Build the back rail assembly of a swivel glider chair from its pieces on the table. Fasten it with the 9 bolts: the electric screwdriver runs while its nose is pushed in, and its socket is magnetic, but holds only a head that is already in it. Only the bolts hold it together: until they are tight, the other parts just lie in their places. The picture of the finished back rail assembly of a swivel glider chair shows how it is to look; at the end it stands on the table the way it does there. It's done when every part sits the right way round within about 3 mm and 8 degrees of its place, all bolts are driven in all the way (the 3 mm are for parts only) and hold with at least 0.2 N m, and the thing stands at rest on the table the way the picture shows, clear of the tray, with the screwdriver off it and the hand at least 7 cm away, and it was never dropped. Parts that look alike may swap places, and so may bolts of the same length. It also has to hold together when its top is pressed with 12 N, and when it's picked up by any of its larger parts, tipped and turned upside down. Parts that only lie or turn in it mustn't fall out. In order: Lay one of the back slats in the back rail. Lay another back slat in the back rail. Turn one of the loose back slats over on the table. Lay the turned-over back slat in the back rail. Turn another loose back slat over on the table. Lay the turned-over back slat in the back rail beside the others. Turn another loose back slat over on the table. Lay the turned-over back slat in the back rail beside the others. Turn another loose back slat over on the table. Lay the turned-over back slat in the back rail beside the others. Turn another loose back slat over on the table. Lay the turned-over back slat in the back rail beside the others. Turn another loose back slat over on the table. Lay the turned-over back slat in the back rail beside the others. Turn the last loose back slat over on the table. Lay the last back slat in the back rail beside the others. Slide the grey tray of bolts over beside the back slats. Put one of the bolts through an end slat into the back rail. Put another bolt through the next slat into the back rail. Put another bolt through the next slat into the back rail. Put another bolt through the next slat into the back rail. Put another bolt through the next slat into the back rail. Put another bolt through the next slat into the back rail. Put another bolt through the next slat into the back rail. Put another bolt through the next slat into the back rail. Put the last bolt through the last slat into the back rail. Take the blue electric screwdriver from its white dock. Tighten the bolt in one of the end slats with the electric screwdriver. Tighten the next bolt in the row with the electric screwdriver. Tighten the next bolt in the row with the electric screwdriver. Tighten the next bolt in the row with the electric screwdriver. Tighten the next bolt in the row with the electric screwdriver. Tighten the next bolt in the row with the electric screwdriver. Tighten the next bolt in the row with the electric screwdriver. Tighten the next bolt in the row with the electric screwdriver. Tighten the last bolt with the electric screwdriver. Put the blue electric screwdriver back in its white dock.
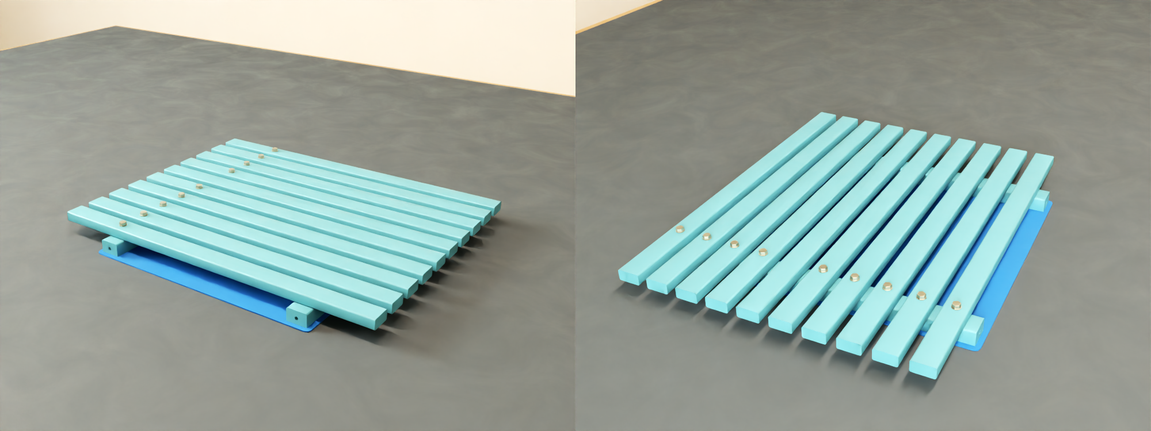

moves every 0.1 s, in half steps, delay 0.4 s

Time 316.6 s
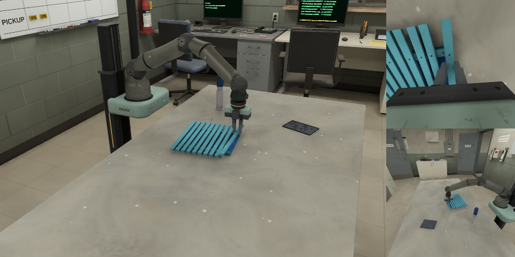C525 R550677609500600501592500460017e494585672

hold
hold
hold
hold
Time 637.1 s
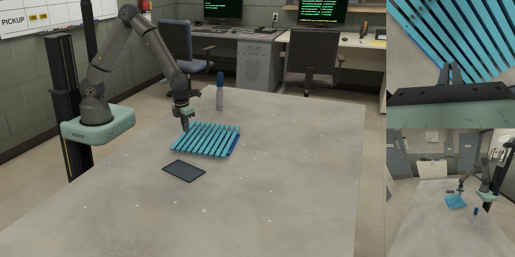C525 R492669604509599507561500421006e434547638

R508498550480476516500
R506498549478474515500
R506498549478474515500
R509498549477476513500
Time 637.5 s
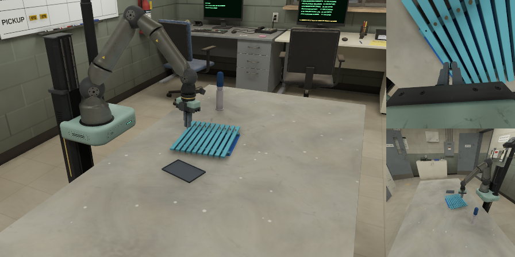C525 R493670615494600493576500435006e436551651

R511498548478476510500
R511498545480478509500
R508510530486484507500
R504524517491492504500
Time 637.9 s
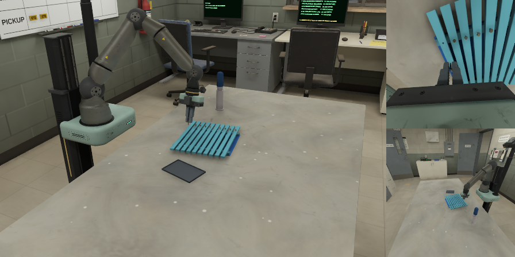C525 R495669627486596475587500451006e437555664

R502520506
R501508502500498500500
hold
hold
